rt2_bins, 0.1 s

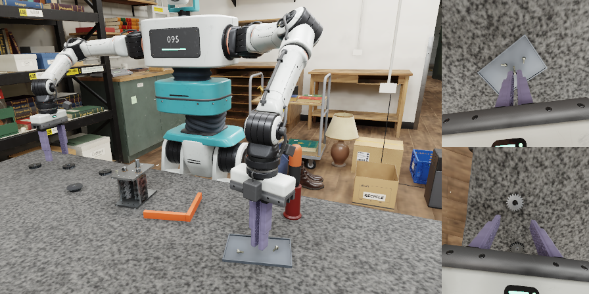R 346 -446 55, 0 0 -100, 98 18 0, 70. L 512 449 34, -1 -2 -100, 21 98 -2, 8. Base. Camera 1063 647 451, -84 -44 -32, -45 89 -3

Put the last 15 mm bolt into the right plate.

0 128 128 128 128 128 128 116 127 115 132 117 130 113 254 128 128 128
